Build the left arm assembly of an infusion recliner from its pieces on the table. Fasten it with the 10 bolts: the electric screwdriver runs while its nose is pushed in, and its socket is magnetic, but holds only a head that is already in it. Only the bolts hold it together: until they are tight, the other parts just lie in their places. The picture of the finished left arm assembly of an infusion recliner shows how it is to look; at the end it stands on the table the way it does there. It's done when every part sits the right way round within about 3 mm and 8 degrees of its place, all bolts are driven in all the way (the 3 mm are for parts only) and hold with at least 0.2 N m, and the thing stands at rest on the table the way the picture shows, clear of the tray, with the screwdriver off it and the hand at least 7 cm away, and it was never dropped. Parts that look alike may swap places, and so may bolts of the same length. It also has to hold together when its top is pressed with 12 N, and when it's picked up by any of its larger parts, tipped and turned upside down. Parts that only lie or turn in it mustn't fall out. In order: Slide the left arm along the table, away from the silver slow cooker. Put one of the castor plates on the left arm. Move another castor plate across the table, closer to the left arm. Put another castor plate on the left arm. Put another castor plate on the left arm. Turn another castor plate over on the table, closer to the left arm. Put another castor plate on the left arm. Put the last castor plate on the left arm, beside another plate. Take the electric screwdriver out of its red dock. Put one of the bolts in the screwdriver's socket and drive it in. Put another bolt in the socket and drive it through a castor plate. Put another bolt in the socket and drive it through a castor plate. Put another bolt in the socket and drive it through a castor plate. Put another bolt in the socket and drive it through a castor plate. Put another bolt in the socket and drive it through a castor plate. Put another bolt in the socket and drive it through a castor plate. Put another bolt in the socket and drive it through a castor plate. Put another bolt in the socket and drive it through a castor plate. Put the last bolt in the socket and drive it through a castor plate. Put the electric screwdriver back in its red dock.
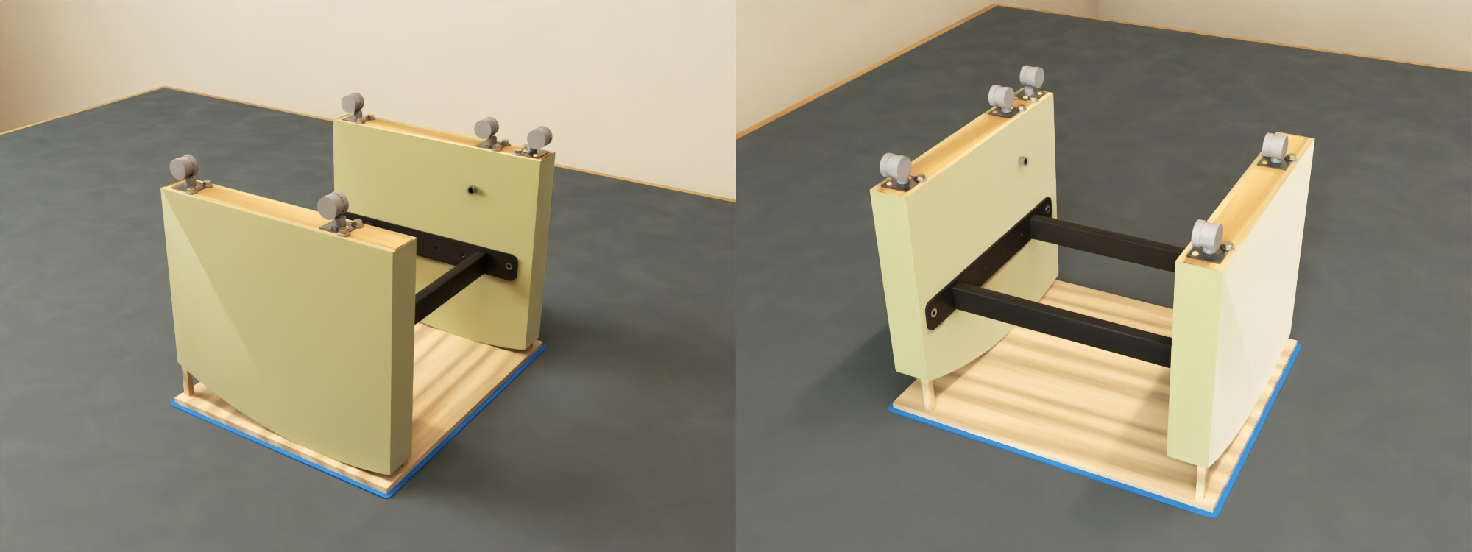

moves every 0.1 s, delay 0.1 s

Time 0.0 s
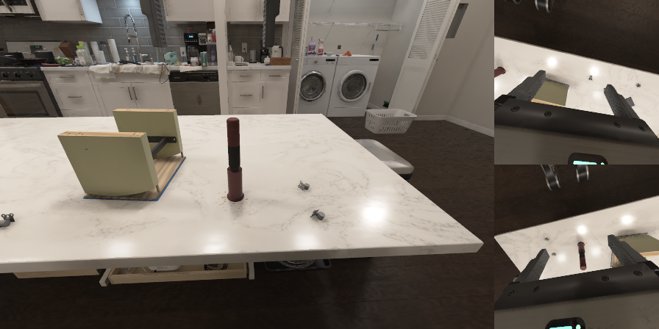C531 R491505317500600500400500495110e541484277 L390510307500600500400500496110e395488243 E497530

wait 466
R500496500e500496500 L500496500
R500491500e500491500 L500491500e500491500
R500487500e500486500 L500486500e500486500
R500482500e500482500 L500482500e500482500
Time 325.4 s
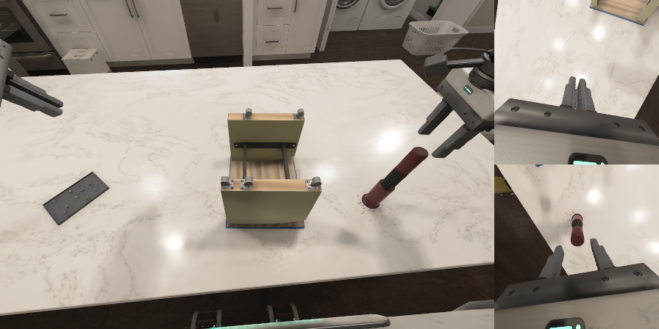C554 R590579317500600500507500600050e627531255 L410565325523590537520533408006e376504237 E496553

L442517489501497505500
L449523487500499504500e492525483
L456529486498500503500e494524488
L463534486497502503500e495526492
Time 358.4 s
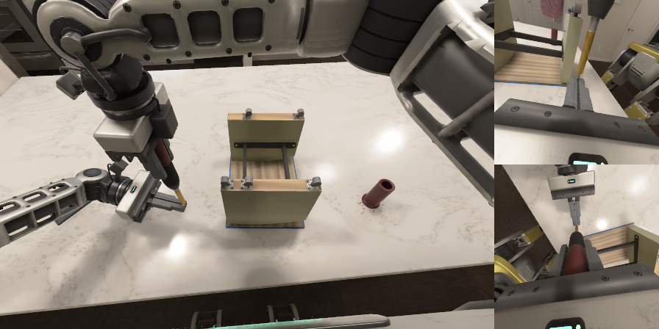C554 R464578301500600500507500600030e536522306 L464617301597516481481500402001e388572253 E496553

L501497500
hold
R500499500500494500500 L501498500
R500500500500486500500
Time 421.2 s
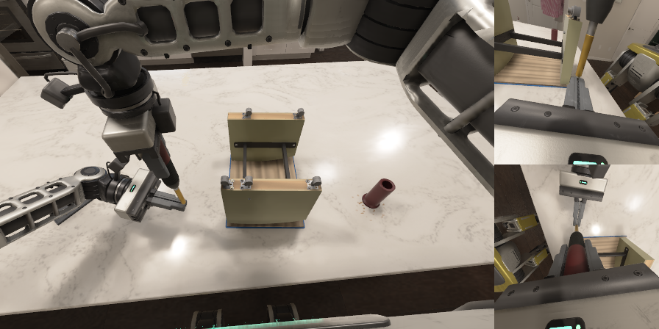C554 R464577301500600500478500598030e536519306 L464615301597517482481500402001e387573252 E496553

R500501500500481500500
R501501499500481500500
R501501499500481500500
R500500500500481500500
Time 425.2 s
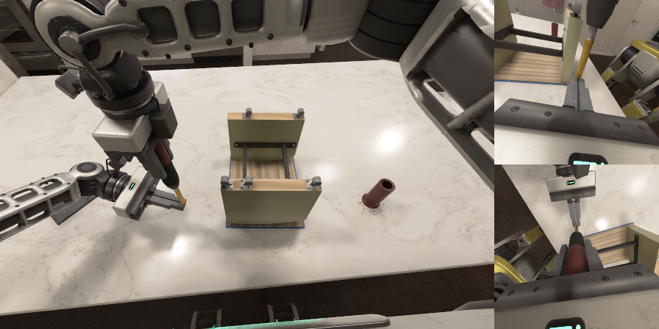C554 R464577301500600500507500600030e536518305 L464615301595524482481500402013e386570251 E496553

hold
hold
hold
L498500500
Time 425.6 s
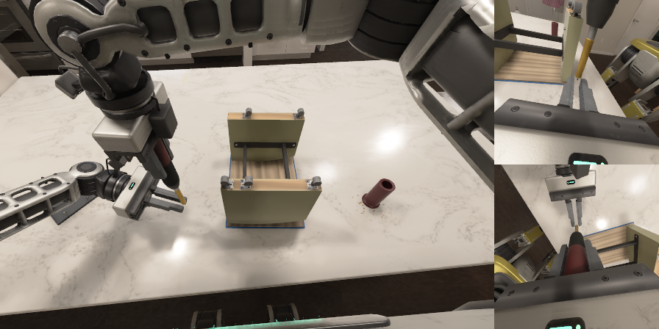C554 R464577301500600500507500600030e536518305 L464615301595524482481500402011e386570251 E496553

L495499501
R501497500 L490499502500500501500
R504493500 L481499505500500504500
R508485501 L472502507500500508500
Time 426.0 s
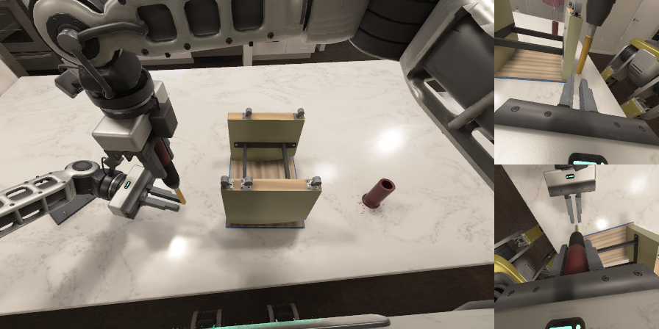C554 R464577301500600500507500600030e536518305 L460615302595526482481500402011e385570251 E496553

R512475502 L463506509500499514500
R516467502 L457509511500498519500
R519462501 L453511513500498522500
R521461502 L451513514500498523497
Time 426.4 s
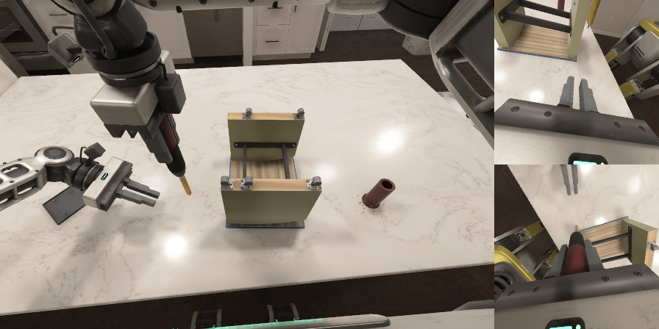C554 R470565302500600500507500600030e541513306 L443618306587547484484495401011e381563251 E496553

R521462502 L450512514501497524500e494481503
R523467503 L449512514501497524500
R527476503 L449511513501496524500
R531487504 L449511513501496524500
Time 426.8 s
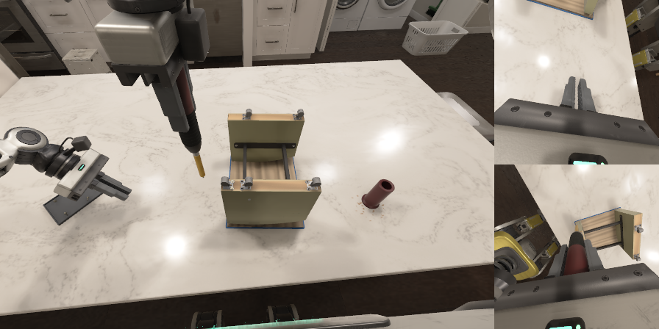C554 R480551303500600500507500600030e550506305 L421624313565575487491491401007e379556252 E496553

R533497504 L448510514502496523500
R531506503 L449510514503496523500
R524513502 L449510514503496523500
R515515501 L449509513503495523500
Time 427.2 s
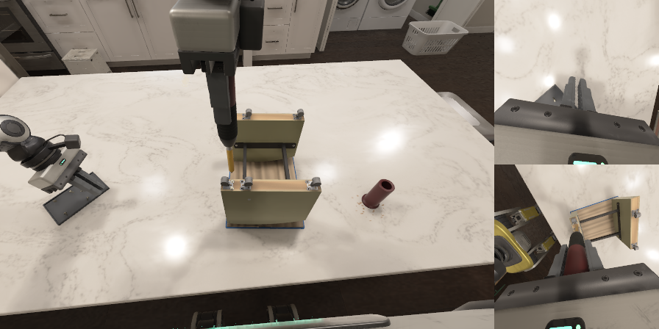C554 R494551304500600500507500600030e564506304 L398628319535593494501493400007e378553254 E496553

R506514501 L451510513503495522500
R501512500 L458511512503496519500e502498508
R500507501 L469512509503498514500
R500502500 L481512505502499509500
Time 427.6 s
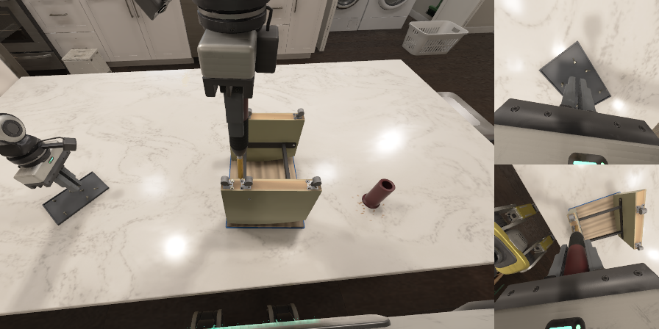C554 R497556305500600500507500600030e568510305 L378632324506600499509498400007e379551257 E496553

R500500500 L492511502
L499508501
L500503500500500501500
hold
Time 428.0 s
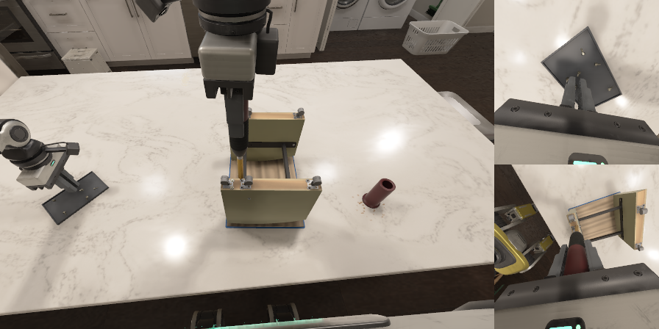C554 R497557305500600500507500600030e568510305 L374636325501600500509500400007e380553258 E496553

hold
hold
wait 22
R501500500 L500502500
R502501500 L500503500500501499500
